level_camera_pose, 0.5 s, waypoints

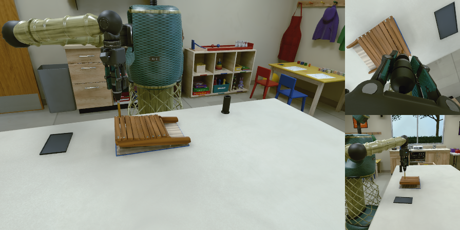R -225 276 822, 0 100 0, -87 0 48, 35. Base. Camera 517, 1 45 89, 100 -2 0
R444569455500600500413500548035 B500500500

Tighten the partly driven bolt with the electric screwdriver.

R441569463500600500401500485025
